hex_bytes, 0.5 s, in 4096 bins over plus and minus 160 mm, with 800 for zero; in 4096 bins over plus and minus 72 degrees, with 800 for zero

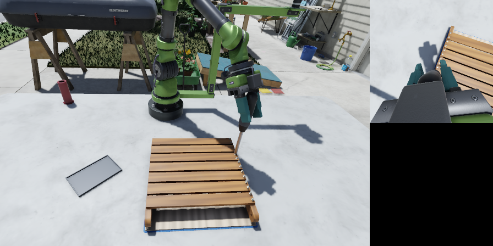R 210 324 483, 30 85 -44, -83 0 -56, 38. Camera 551, 3 60 80, 100 -5 0

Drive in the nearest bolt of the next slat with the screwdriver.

7A5807882800800800FFC
